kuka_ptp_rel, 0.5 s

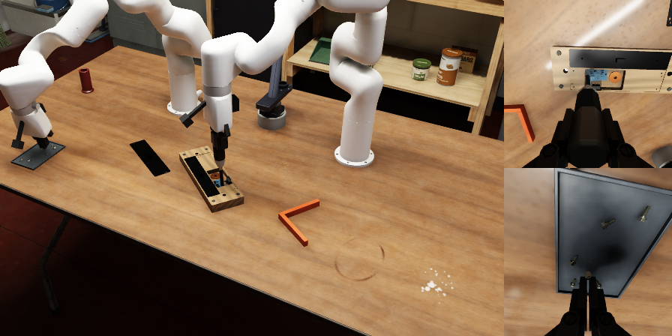R joints 3 36 -31 104 10 58 -43, 521 -565 47, -25 -5 -97, 21 -98 0, 2. L joints 27 0 10 123 0 57 2, 423 50 191, 0 0 -100, -57 -82 0, 30. Camera 1548 773 1049, -71 -39 -58, -48 88 0

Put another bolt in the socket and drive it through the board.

R: GRIP(0.0)
L: PTP_REL {A1 -0.09, A2 -1.21, A3 0.03, A4 -2.18, A5 0.24, A6 3.37, A7 -0.17}
L: GRIP(0.0)
